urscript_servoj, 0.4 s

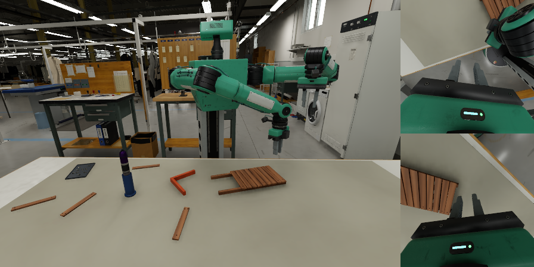R joints 94 -9 -114 83 -84 66 -118, 493 172 98, 2 0 -100, -47 88 -1, 24. L joints 90 60 -75 116 96 -104 8, 505 304 322, 0 1 -100, -74 -67 0, 32. Torso joints 638. Base. Camera 1267 -374 515, -92 19 -33, 22 98 -4
servoj([1.6350, -0.1521, -1.9870, 1.4508, -1.4720, 1.1503, -2.0542]) # right
rq_move(200) # right
servoj([1.5715, 1.0495, -1.3046, 2.0217, 1.6835, -1.8152, 0.1472]) # left
rq_move(180) # left
set_torso([0.638])
set_base([0.000, 0.000, 0.0000])

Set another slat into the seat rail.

servoj([1.6555, 0.0239, -2.0102, 1.5333, -1.4740, 1.1465, -2.0361]) # right
rq_move(149) # right
servoj([1.5715, 1.0506, -1.3045, 2.0222, 1.6835, -1.8152, 0.1466]) # left
